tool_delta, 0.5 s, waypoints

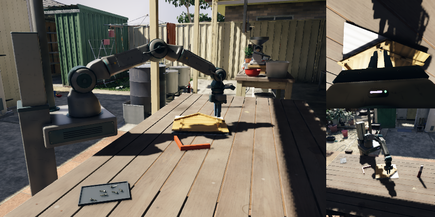R 298 392 1349, 4 100 3, 31 2 -95, 16. Base. Camera 451, 0 25 97, 100 1 0

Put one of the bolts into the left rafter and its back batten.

R501500500498495505500 B500500500
